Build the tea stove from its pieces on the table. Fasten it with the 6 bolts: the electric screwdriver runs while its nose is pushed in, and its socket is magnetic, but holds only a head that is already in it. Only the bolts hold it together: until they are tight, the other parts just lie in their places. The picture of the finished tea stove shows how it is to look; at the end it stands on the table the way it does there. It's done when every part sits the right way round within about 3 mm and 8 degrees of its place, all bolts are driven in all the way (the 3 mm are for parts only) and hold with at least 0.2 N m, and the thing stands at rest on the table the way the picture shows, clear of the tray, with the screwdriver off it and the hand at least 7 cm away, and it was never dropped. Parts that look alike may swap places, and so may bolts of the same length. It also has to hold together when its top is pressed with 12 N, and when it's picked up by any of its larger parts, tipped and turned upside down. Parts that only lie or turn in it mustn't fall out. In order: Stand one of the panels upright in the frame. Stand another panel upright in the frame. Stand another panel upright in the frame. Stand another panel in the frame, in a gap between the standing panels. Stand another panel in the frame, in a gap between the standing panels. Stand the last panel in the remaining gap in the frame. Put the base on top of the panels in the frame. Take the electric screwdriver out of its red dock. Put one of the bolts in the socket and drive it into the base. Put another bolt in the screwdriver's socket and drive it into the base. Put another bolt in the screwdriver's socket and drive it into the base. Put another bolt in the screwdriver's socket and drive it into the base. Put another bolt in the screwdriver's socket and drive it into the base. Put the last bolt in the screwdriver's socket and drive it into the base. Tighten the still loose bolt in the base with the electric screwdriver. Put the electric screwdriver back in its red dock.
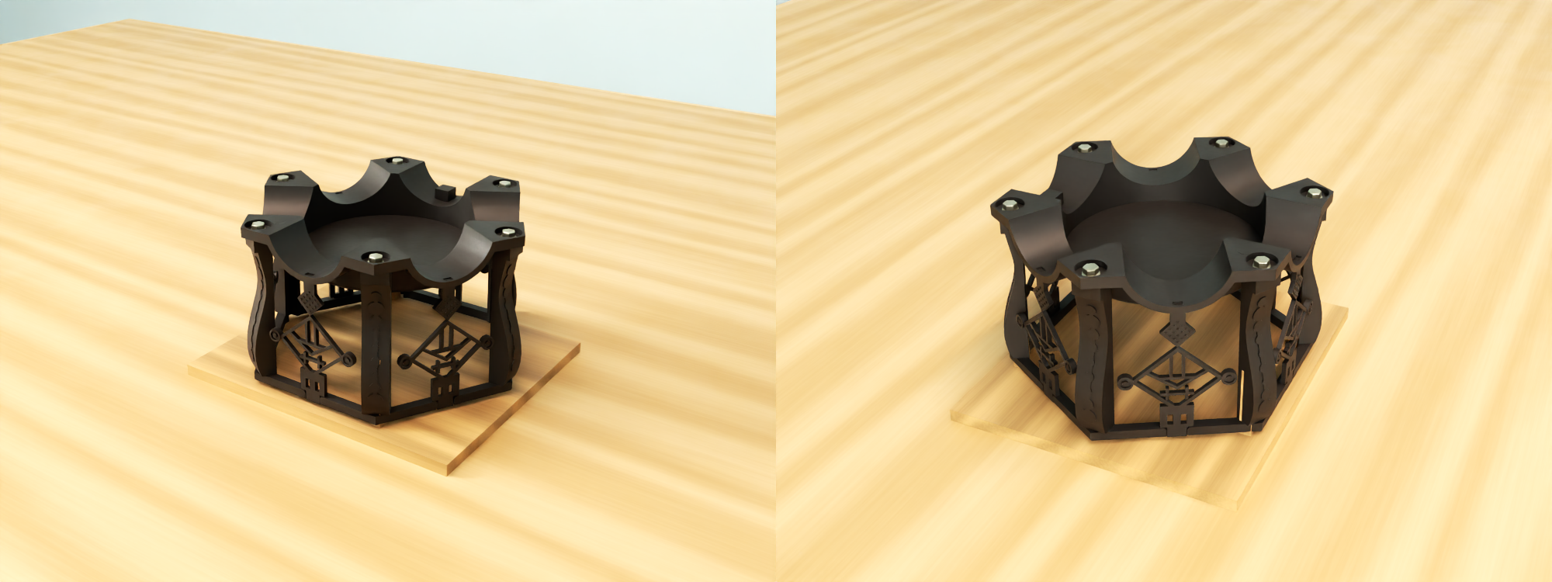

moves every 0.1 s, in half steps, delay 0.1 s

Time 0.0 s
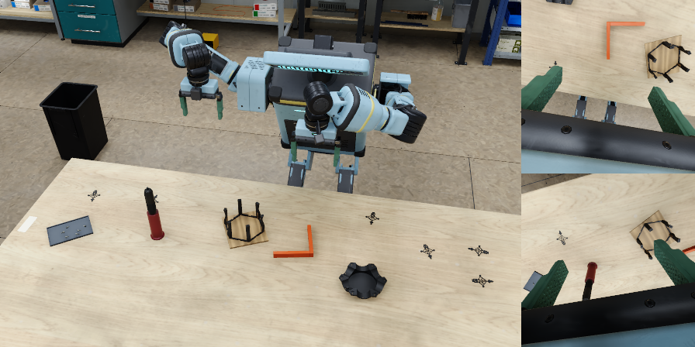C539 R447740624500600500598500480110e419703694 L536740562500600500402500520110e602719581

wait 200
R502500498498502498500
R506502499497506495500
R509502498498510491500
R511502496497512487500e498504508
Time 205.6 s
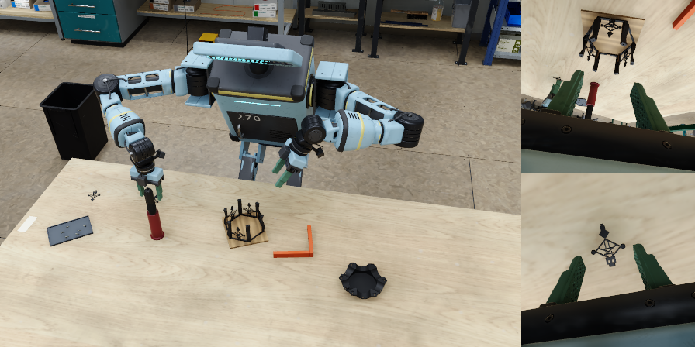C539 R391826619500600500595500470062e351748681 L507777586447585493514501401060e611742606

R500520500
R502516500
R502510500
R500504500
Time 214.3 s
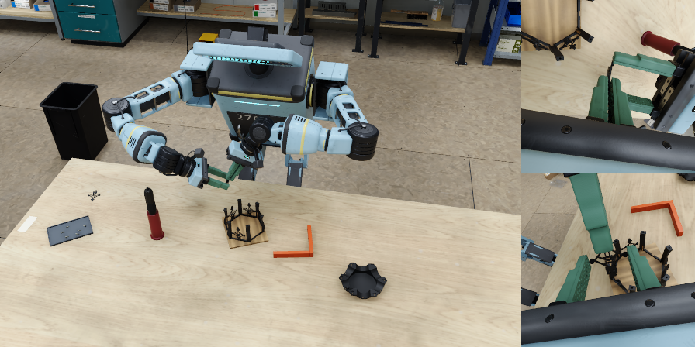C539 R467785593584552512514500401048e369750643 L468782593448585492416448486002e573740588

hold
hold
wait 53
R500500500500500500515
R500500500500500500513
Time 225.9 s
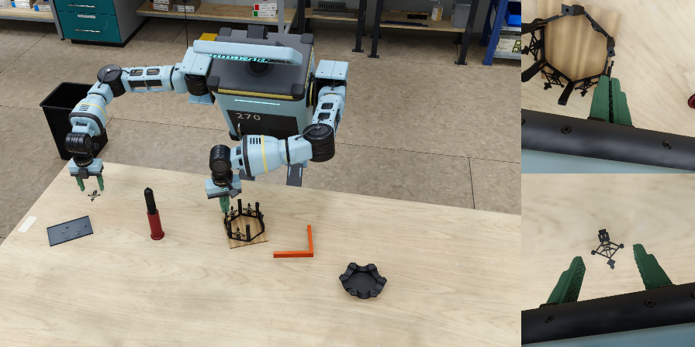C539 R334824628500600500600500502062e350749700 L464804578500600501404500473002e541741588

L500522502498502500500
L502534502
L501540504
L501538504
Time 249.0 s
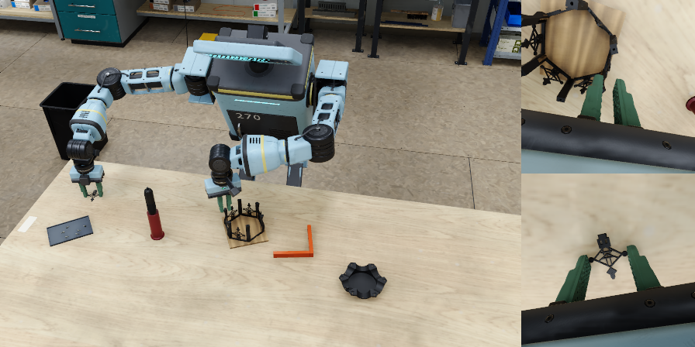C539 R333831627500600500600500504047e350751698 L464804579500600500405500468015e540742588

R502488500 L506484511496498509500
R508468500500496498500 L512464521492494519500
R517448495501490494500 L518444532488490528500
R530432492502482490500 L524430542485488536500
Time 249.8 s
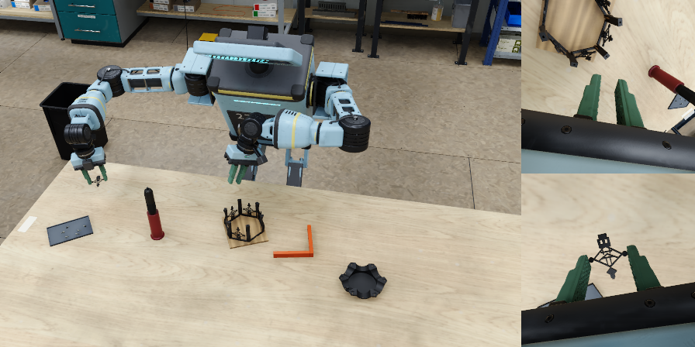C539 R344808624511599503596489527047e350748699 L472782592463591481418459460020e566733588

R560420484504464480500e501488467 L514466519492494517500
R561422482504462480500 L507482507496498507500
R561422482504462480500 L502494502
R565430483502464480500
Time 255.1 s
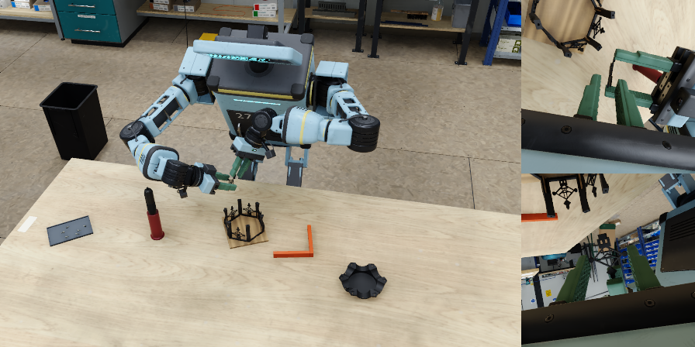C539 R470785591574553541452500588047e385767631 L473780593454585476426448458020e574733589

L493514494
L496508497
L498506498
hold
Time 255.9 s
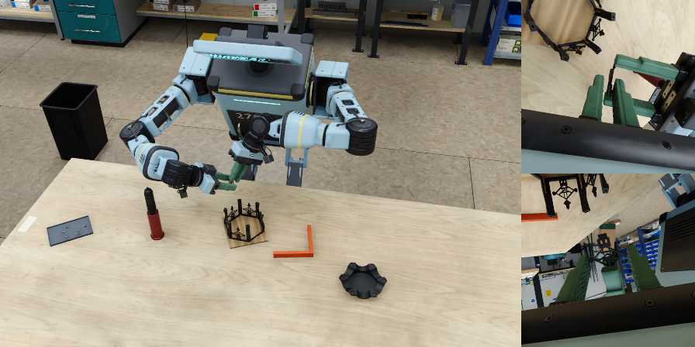C539 R470785591574553541452500588048e385767631 L471783592454585475426448457006e572736588

hold
hold
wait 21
R498500500500500500514
R498500500500500500513
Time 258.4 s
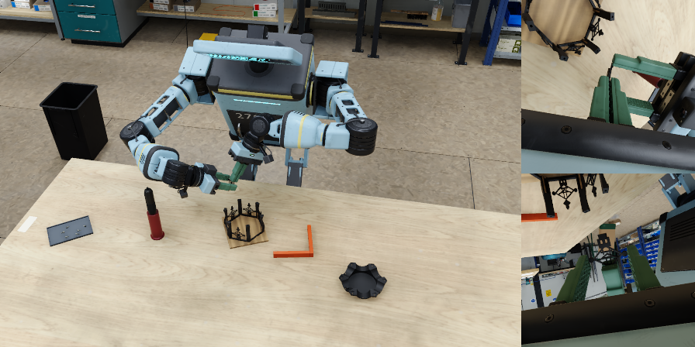C539 R470785591574553541452499588047e386767631 L471783592454585475427448457002e572736588

hold
hold
R496496497
R489492494
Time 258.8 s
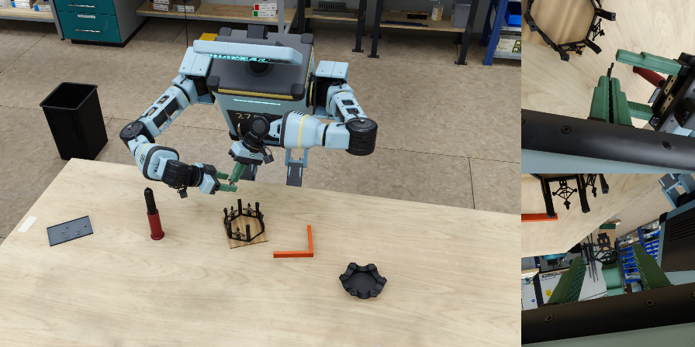C539 R470785591574553541452499588060e385767631 L471783592454585476426448457002e572736588

R480486490
R473480482
R471480482
R478484487 L500500498502498500500
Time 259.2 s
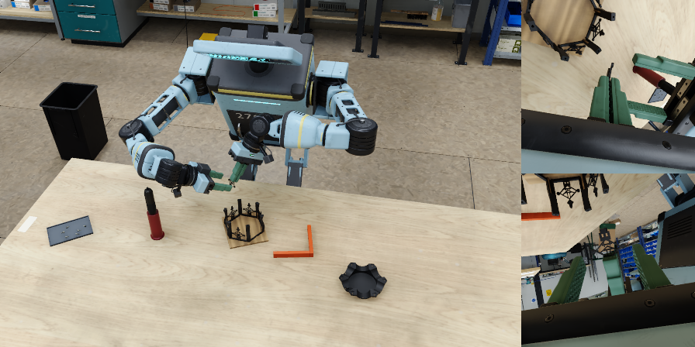C539 R465782588574553541452500588060e385765631 L471783592454585475426448457002e572736588

R489492494 L505502495506490499500
R496496497 L510508490511478498500
L515512485517466497500
L518516481525454499500
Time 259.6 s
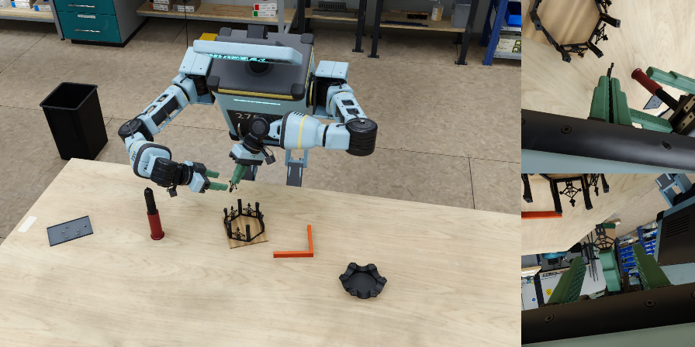C539 R463780587574553541452500588060e385764631 L473784590458587476432452445002e572736588

L519516475529448498500
L522516474529446496500e496502499
L521516476529444498500
L519516477527444497500
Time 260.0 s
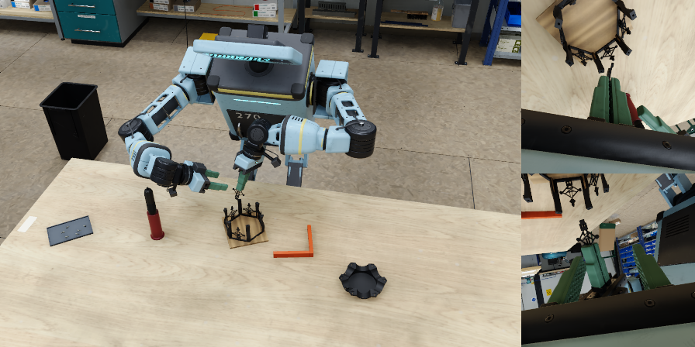C539 R463780587574553541452500588060e385764631 L477787585469593481459468414002e571738588

L519516477526444495500
L521514476524444495500
L524516474520442492500
L524516474516440491500e488494498
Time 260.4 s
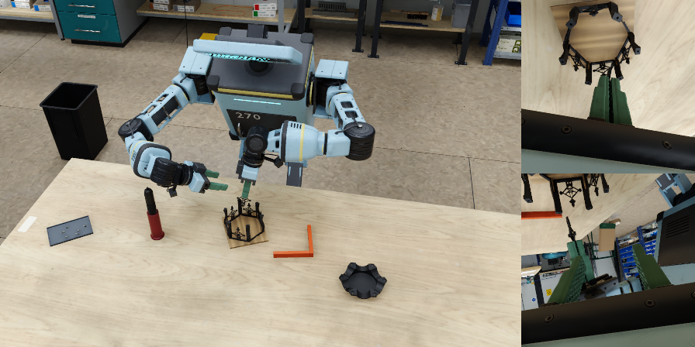C539 R463780587574553541452499588060e385764631 L482791580480597488500487401002e570740588

Re496496499 L521516476515440489500
L521514476517442489500
L521514478516444491500
L523524478514444491500
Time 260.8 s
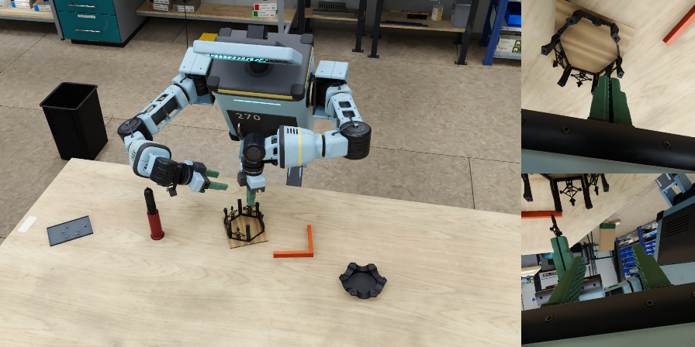C539 R463780587574553541452500588060e384763631 L486794574492599494543498410002e568739587

L518528481510454490500
L511538488507468493500
L506548493505480497500
L505556495502488498500
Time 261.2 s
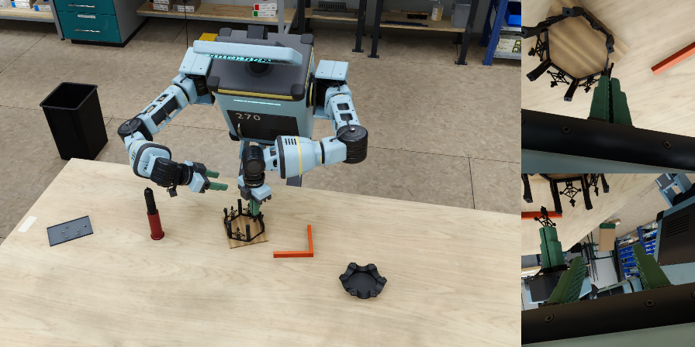C539 R463780587574553541452499588060e384763631 L490802571499600500568501427002e566742587

L501556496
L495554497500498500500
L495544497
L496528499
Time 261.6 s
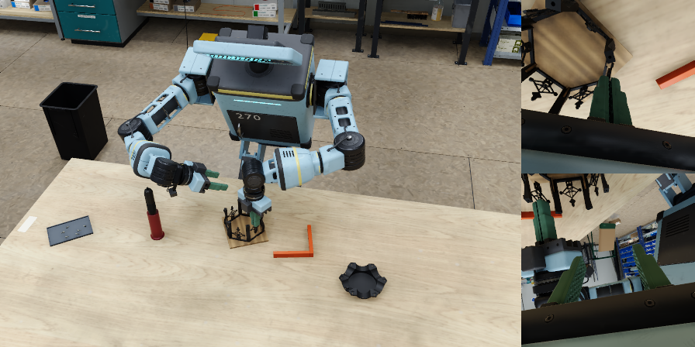C539 R463780587574553541452500588060e384763631 L490814570500600501572501430002e564749587

L498514502
hold
hold
hold
hold
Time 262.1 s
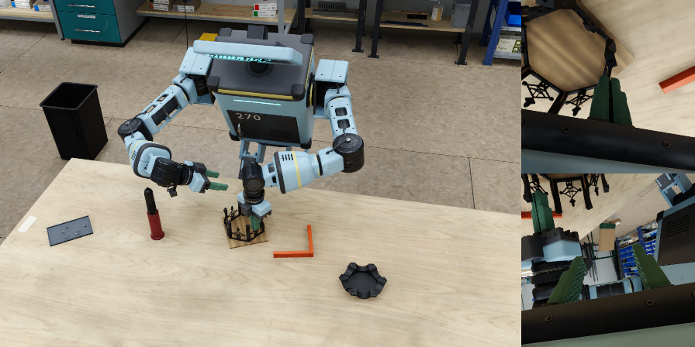C539 R463780587574553541452499588060e384763631 L489816570500600500572500430002e564751587

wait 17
L499500504
L499500506500502500500
hold
hold
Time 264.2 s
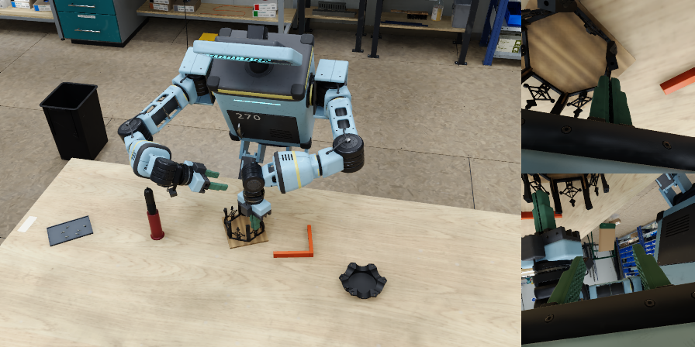C539 R463780587574553541452499588060e384763631 L489817571500600500571500430002e564751587

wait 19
L500498500
hold
hold
L502500500
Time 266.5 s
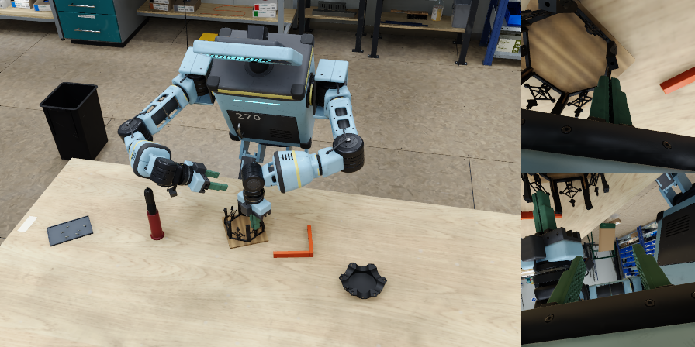C539 R463780587574553541452500588060e384763631 L489816571500600500571500430002e564751587

L502502502
L502504502
L502504502
L502504502
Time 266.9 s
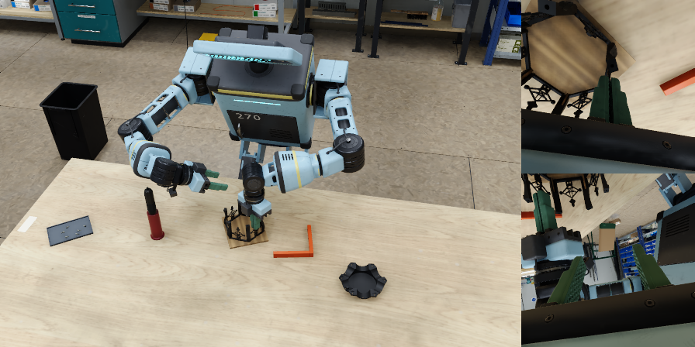C539 R463780587574553541452500588060e384763631 L490817571500600500571500430002e564751587

L502504502
L504504503
hold
L502502500
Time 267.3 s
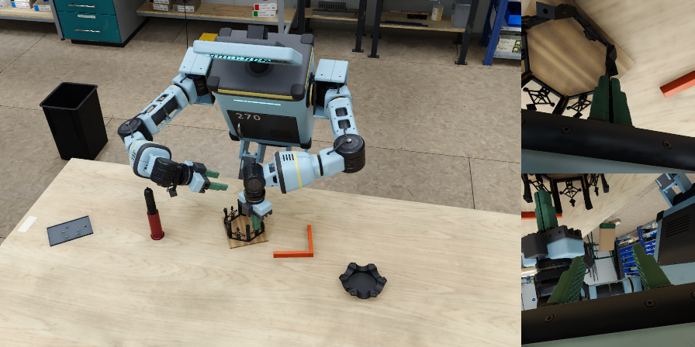C539 R463780587574553541452500588060e384763631 L490817571500600500571500430002e565751587

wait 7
L502500500
L502498500
L500494500
L498492500
L496494497
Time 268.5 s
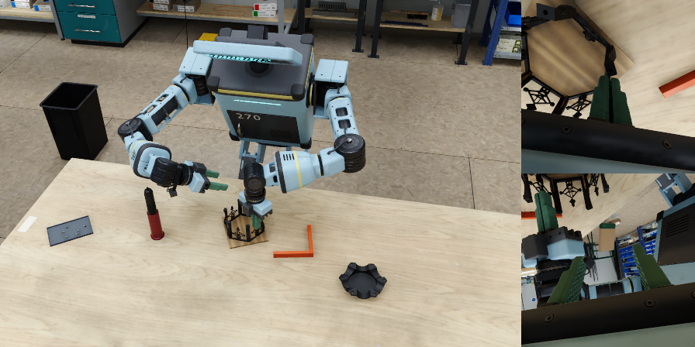C539 R463780587574553541452499588060e384763631 L490817571500600501571500430002e565751587

hold
L498498498
hold
hold
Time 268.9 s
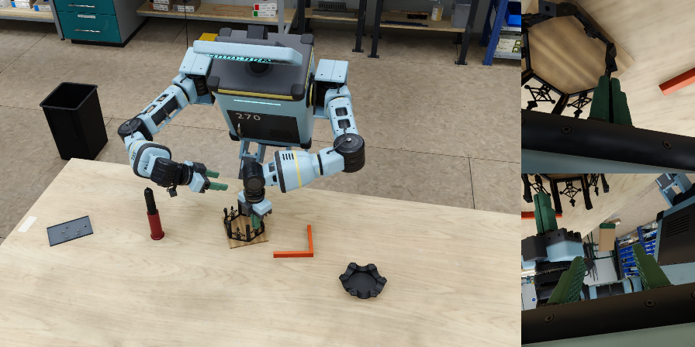C539 R463780587574553541452499588060e384763631 L490816571500600500571500430002e565751587

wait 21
L498502502
L500504502
hold
L502504500
L502506502
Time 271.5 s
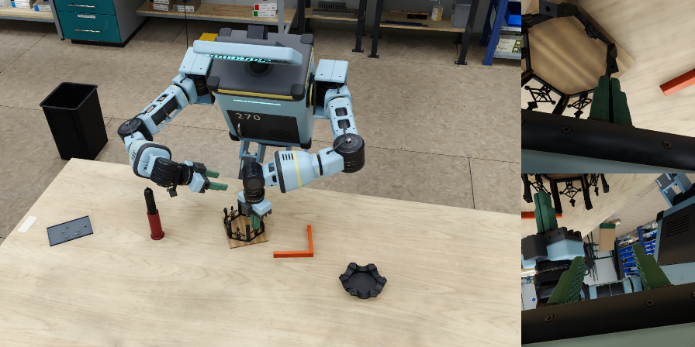C539 R463780587574553541452500588060e384763631 L490817571500600500571500430002e564751587

hold
L500504500
hold
hold
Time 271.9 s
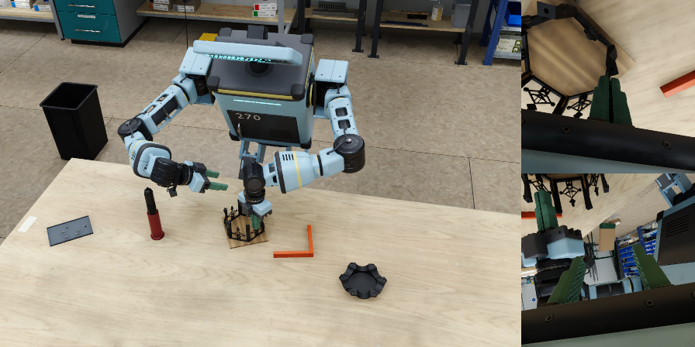C539 R463780587574553541452500588060e384763631 L490817571500600500571500430002e565751587

hold
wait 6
L500500500500502500500
L500500500500504500500
L500502500500508500500
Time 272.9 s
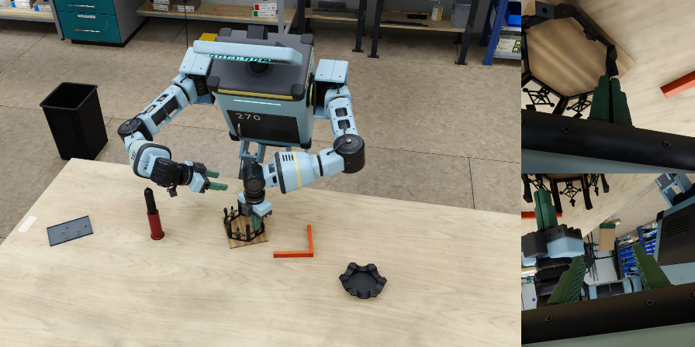C539 R463780587574553541452499588060e384763631 L490818571500600500571500429002e565751587

L498502500502510500500
L498502500502512500500
L500502500500512500500
L500502500500508500500
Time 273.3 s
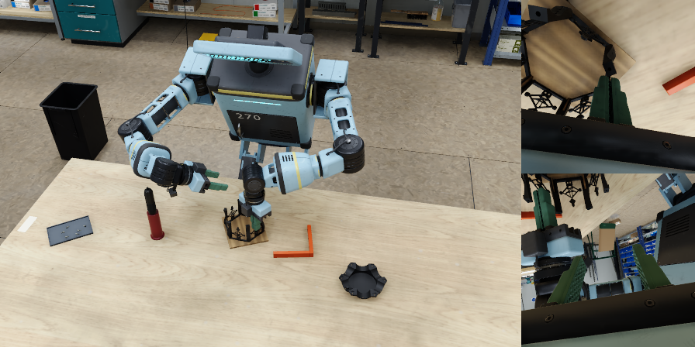C539 R463780587574553541452499588060e384763631 L490818571500600501566500424002e564752587

L500504500500504500500
hold
hold
L500502500
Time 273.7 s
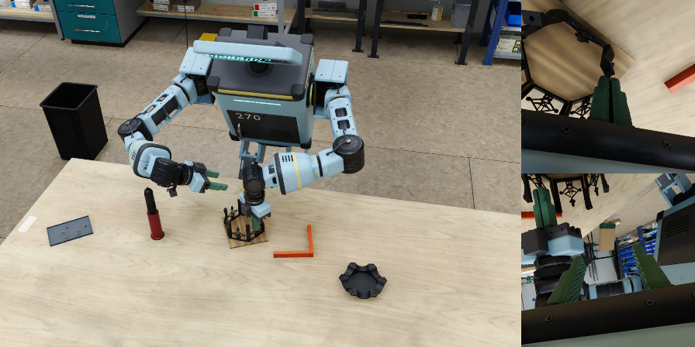C539 R463780587574553541452500588060e384763631 L490818571501600500562500422002e564752587

L500502500502500502514
L500502500502500502513
L500500500500500500500
L500500500
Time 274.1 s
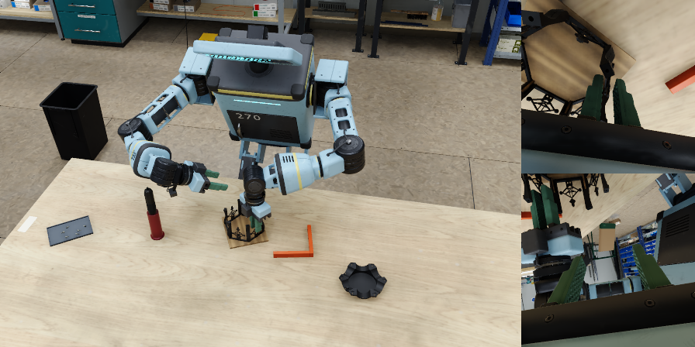C539 R463780587574553541452499588060e384763631 L490819571500600501562501422015e565752587

hold
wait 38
L500500500500500500485
hold
hold
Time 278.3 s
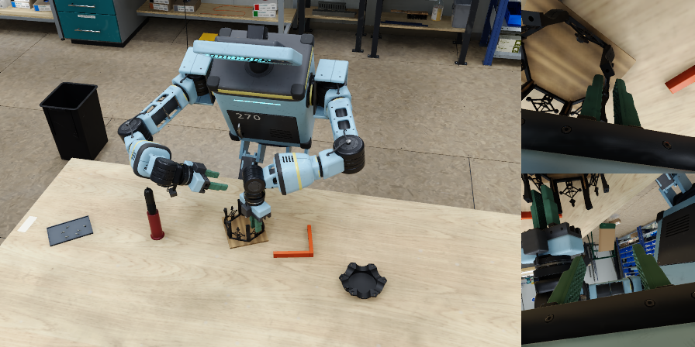C539 R463780587574553541452500588060e384763631 L490819571500600501562501422012e564752587

hold
hold
L500500502500498500500
L500498502500496500500
L500498502500494500500
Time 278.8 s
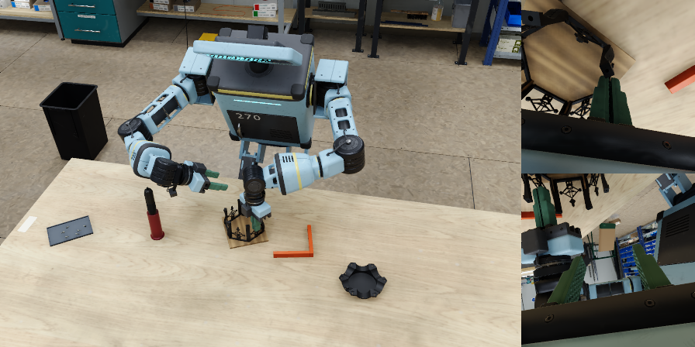C539 R463780587574553541452499588060e384763631 L490819571500600501563500422002e564752587

hold
L500500502500502500500
L500502502502504500500
L500504502502504500500
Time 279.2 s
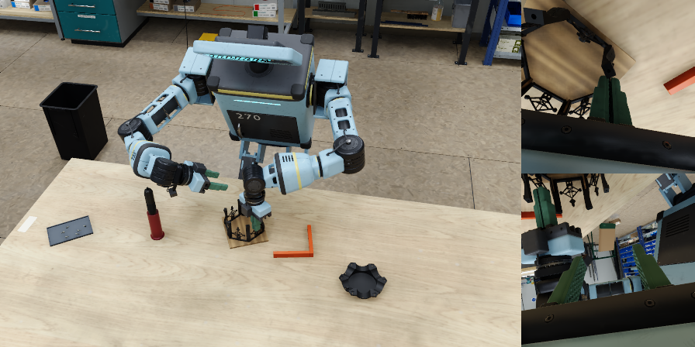C539 R463780587574553541452499588060e384763631 L490819571500600500564500423002e565752587

L500504502502504500500
hold
hold
hold
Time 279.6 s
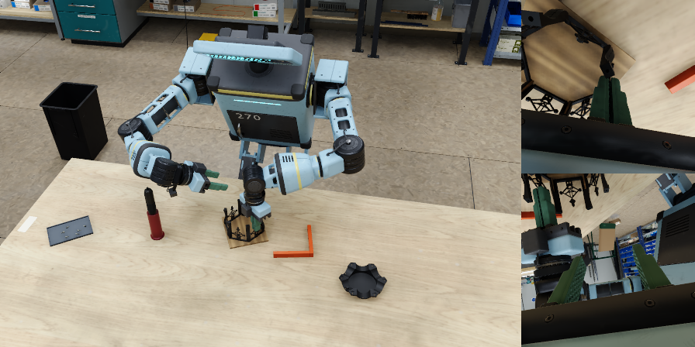C539 R463780587574553541452499588060e384763631 L490819571500600500562500422002e564752587

L500504502500500500514
L500504502500500500513
hold
hold
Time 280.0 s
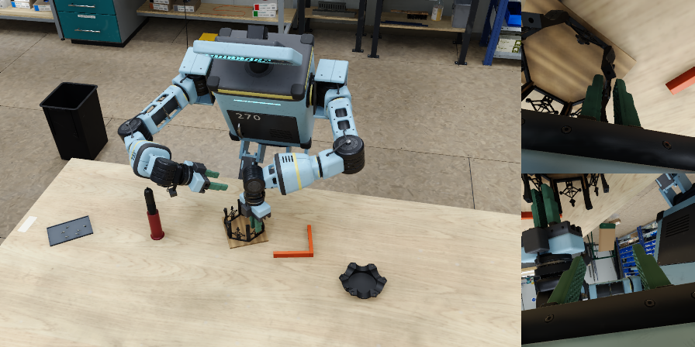C539 R463780587574553541452499588060e384763631 L490819572500600500562500422015e564752587

hold
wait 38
L500494500
L500486500
L500470500
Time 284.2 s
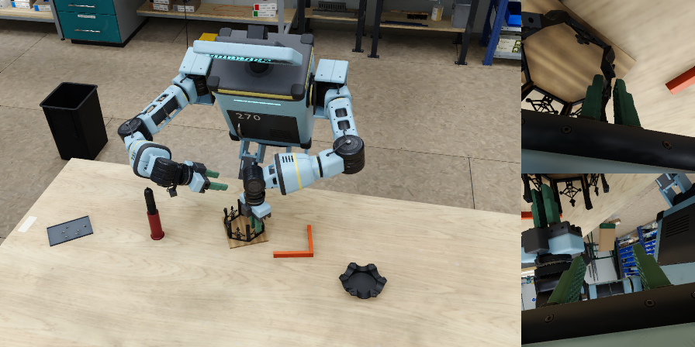C539 R463780587574553541452499588060e384763631 L490819571500600500562500422015e564752587

L498456498
L498448498
L500448500e502468500
L502458500
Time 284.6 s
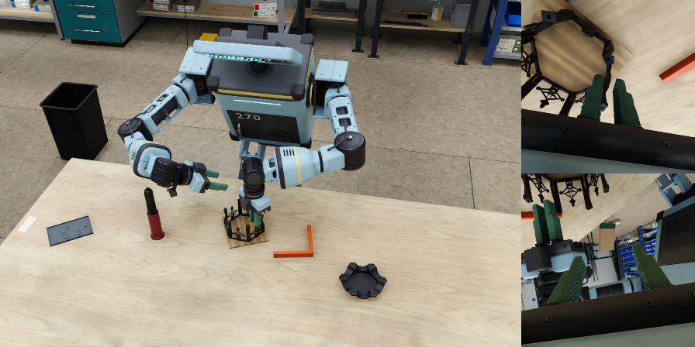C539 R463780587574553541452500588060e384763631 L490810571500600500562500422015e565748587

L500474500
L500490502
hold
L500500500
